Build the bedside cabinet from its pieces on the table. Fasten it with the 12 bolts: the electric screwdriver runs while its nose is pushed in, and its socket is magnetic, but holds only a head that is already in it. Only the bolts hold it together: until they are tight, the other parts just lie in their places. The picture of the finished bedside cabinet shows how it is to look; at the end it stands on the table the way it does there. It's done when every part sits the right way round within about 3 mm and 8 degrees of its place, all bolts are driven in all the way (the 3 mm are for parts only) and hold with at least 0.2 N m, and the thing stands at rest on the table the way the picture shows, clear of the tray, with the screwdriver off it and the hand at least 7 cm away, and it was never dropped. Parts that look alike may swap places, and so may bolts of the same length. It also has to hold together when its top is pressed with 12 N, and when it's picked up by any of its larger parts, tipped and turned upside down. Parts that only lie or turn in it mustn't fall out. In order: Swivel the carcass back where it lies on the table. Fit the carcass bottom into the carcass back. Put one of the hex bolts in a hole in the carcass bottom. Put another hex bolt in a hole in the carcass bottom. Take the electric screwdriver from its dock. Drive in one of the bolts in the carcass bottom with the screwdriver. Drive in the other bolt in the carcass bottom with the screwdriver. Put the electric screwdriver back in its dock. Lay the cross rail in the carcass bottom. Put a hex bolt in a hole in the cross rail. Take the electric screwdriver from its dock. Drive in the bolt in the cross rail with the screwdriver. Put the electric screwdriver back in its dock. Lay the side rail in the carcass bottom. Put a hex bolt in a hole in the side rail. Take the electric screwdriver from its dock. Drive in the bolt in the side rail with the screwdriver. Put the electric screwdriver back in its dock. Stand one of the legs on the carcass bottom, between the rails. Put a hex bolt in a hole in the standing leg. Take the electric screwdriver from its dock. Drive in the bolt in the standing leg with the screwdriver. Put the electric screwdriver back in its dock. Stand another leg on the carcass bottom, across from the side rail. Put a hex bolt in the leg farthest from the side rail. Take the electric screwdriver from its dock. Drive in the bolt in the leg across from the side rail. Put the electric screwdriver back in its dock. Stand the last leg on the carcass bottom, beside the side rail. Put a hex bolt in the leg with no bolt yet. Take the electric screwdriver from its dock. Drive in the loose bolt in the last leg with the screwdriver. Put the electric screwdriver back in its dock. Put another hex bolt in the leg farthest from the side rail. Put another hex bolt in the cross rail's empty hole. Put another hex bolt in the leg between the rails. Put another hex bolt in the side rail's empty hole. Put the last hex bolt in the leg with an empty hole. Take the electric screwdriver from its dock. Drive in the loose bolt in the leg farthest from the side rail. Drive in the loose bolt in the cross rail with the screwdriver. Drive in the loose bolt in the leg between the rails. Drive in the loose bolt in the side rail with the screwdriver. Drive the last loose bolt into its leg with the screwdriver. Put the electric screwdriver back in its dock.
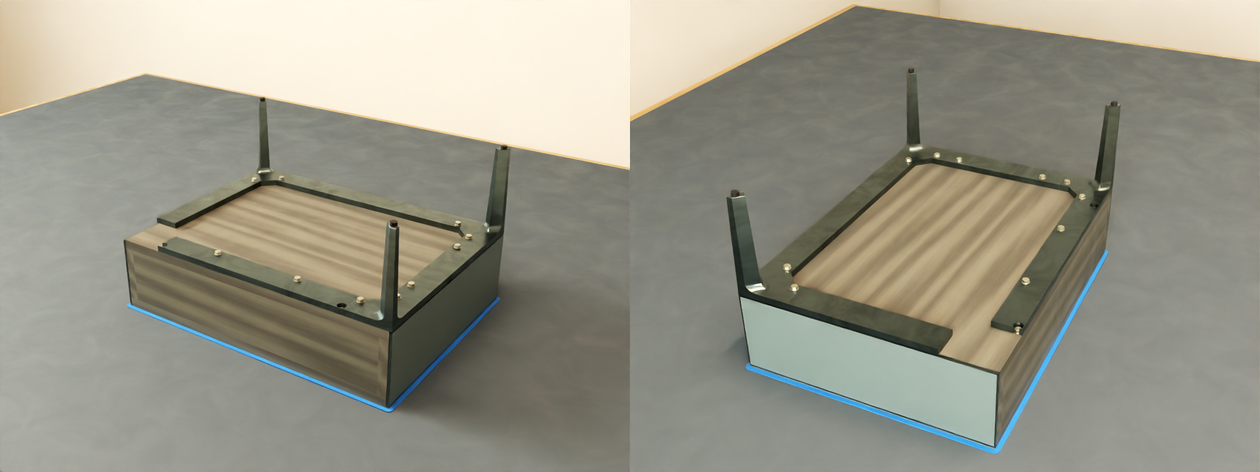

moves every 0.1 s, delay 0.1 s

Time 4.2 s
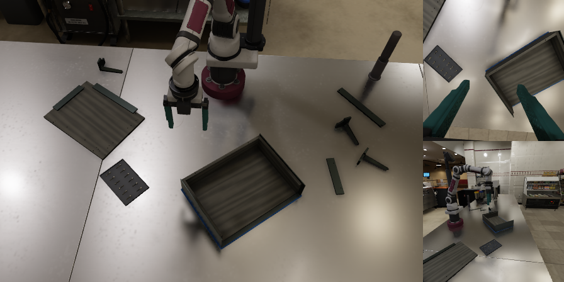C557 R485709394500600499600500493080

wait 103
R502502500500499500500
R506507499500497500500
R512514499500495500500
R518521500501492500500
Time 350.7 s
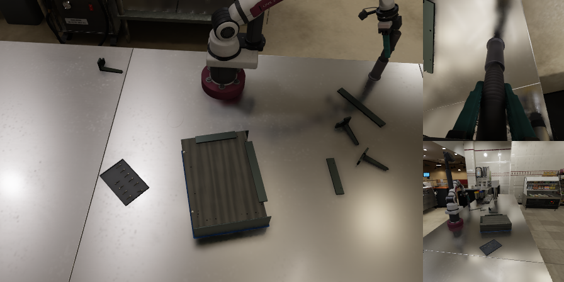C557 R664747504536590476556500583032

hold
hold
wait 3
R500500500500500500520
hold
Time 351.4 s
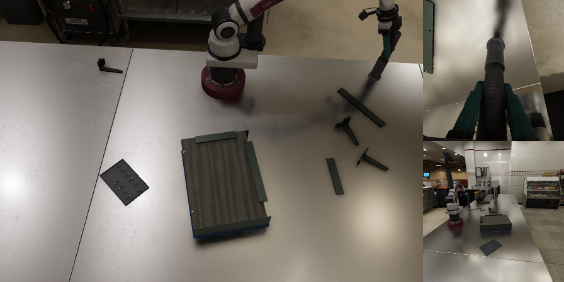C557 R664747504536590476556500583037

R500499499
hold
R500500500
hold
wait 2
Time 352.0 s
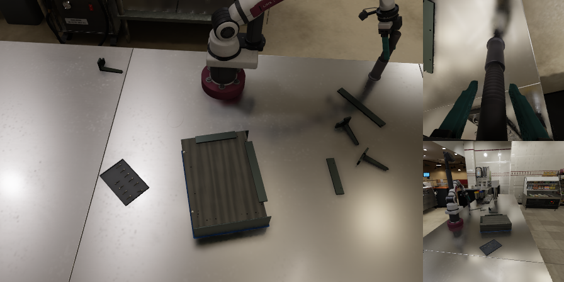C557 R664747504536590476556500583052

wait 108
R499497500
R497494501
R495489503
R494485504
R492481505
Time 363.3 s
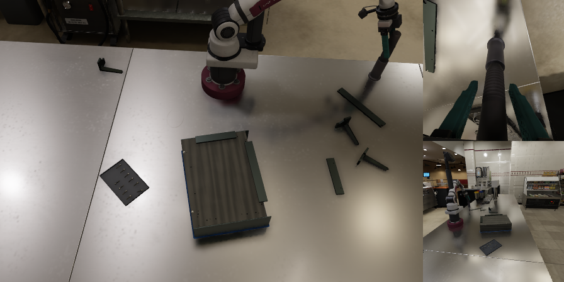C557 R663744505536590476556500583052

R491479505
R490478506
R490478505
R486483501500501502500
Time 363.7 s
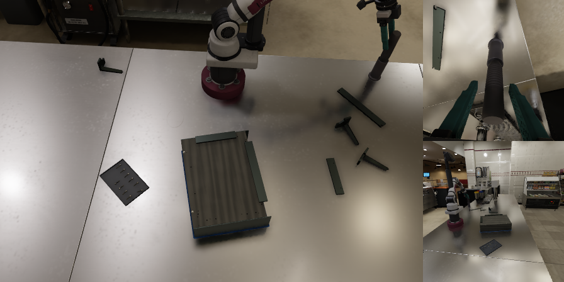C557 R660736506536590476556500583052

R481490497501502503500
R473499491502503504500
R467506485502504505500
R463514479503505507500
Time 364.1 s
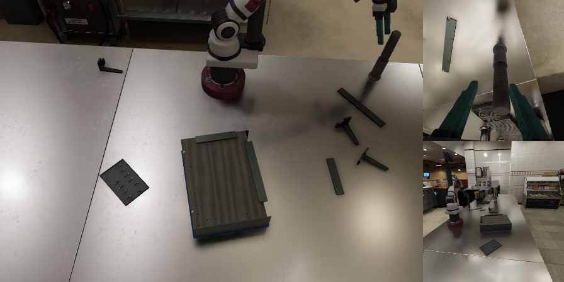C557 R652731505533591476558500582052

R462521476504506509485
R464527474505507511500
R469530472506507512500
R475532470508508512500
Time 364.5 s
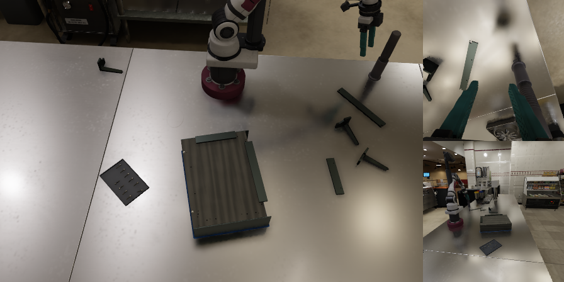C557 R635741495519596480565503576038

R480533469509509512500
R487533469511509511500
R495532470511508510500
R506529470511508509500
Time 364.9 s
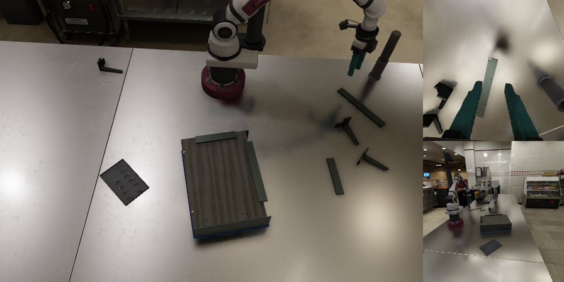C557 R628754482501600494573503569037

R514525470511507508500
R520520473509506505500
R523515478507504503500
R520511485505503502500
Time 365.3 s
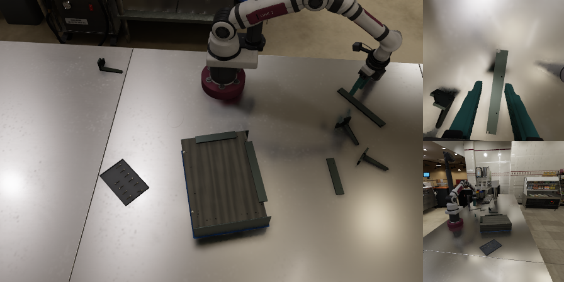C557 R633763472491599508578502562037

R514508491503502501500
hold
R503501499
hold
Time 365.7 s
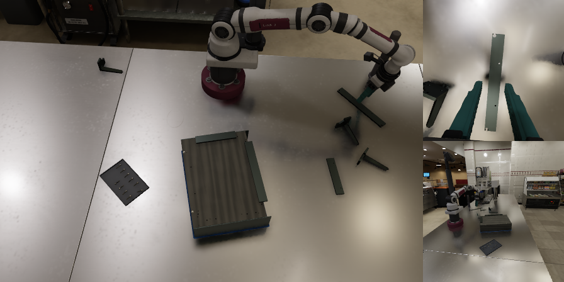C557 R638767467489598514580501560037

hold
hold
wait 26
R500501500
R500505500
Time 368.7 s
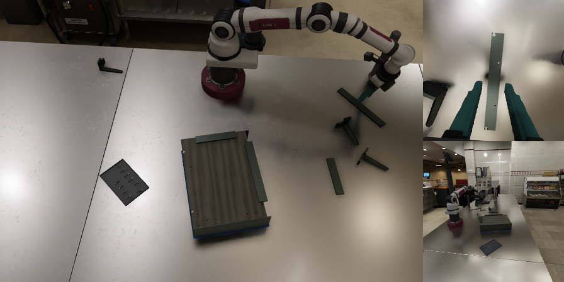C557 R639767467489599513580501560037

R501511500
R502517501
R502520502
R502519502
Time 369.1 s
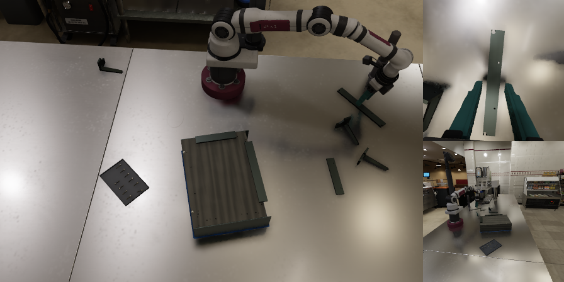C557 R639773468489598513580501560037

R502515501500499499500
R501509500
hold
R500501500
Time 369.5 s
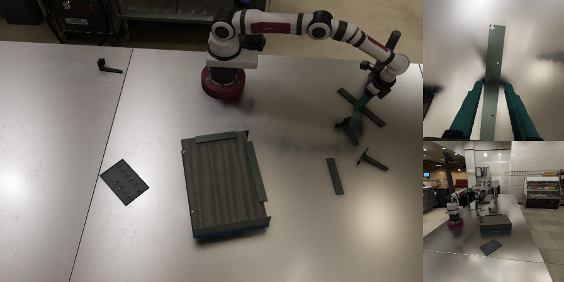C557 R640778468489599513579500561037

hold
hold
R500500500500500500463
hold
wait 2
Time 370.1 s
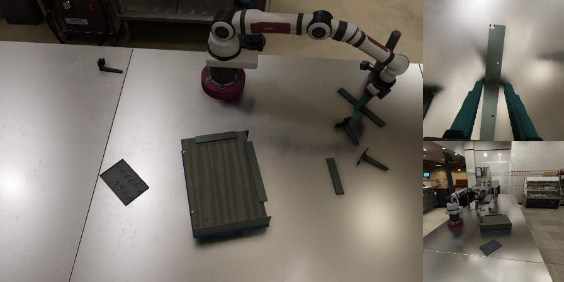C557 R640778468489599513579500561026

hold
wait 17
R500497500
R500494500
R501488500
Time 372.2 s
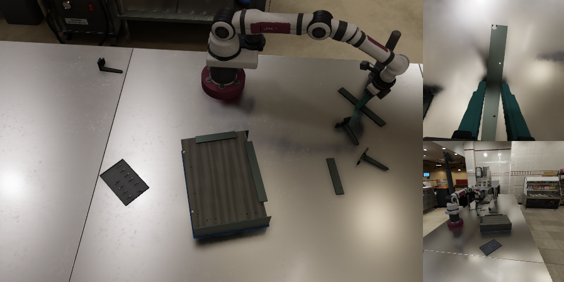C557 R640777468489599513579500561025

R501482498
R498478492500501500500
R494478485
R491481476500502500500
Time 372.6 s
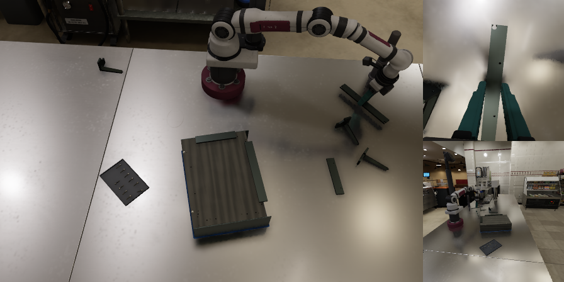C557 R639769466490599513580500560025

R488483466500503500500
R484485458500503500500
R481485453499503500500
R478488452499503501500
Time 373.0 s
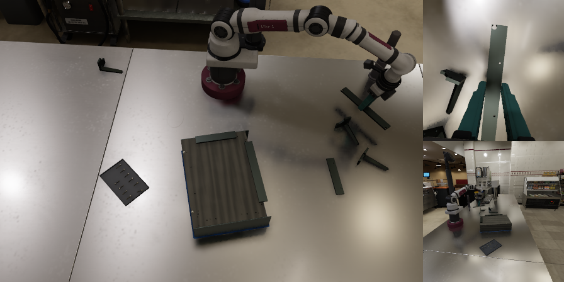C557 R634763451491599514582499557025

R477490453499503501500
R475492456499504500500
R472492459499504500500
R469491459499503500500
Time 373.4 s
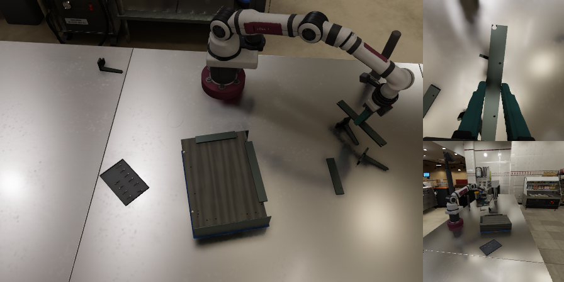C557 R624758432492599514585499553025

R466490459499503501500
R464491460499504501500
R462493462499504501500
R461494463499503500500
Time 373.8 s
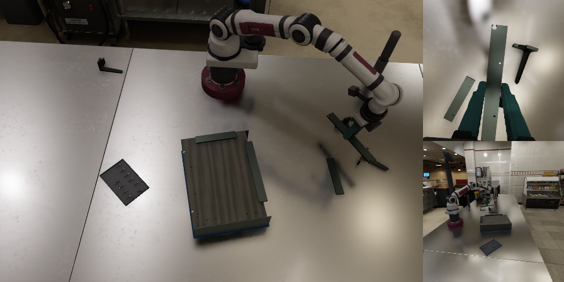C557 R611755417493599514587500549025

R460494464500503500500
R459493466500503501500
R458493466499504501500
R457494468499504501500
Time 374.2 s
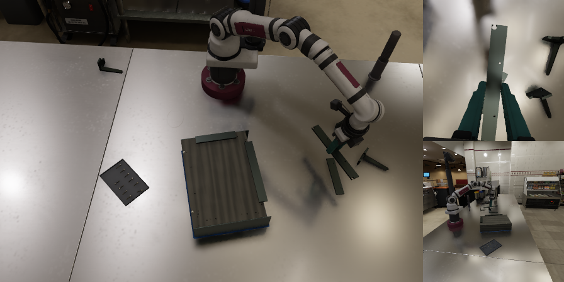C557 R592752400494599514590499544025

R455495470500503501500
R453495472500503501500
R452495473499504501500
R451497476499504501500
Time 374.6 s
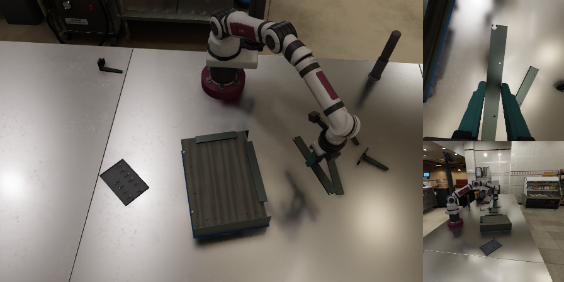C557 R573750388494599514592500539025

R451498479500503501500
R450498483500503501500
R449498487500504501500
R448498490500504501500
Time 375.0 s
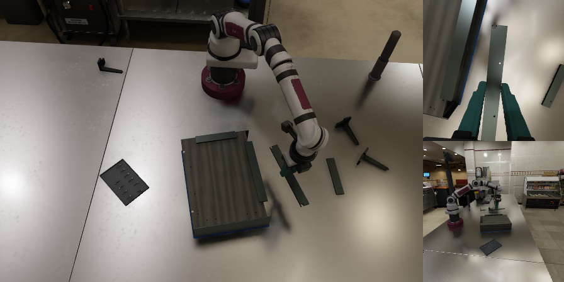C557 R555749380495599514594500535025

R448498492500503501500
R447498494500503501500
R446499495500504501500
R446499497500504501500
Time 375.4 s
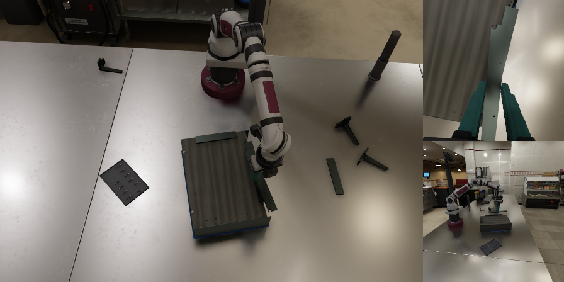C557 R531748376496599515596500529025

R445499498500504501500
R446499502501504501500
R447500506501503501500
R449501508501503501500
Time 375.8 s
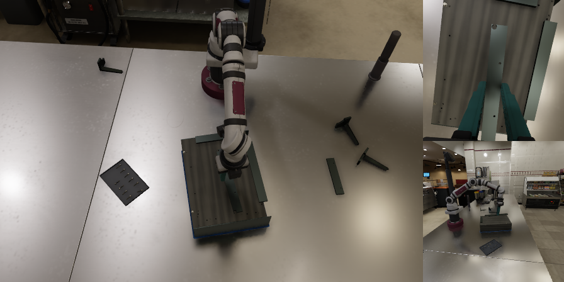C557 R508748376497599515597500523025

R452503508501503501500
R459506508500503501500
R468510508500503501500
R479513506
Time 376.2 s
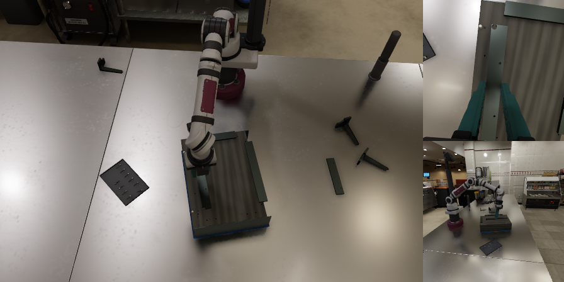C557 R489750380497599516598500519025

R488514503
R495512501500500500500
R500508500
R501504499
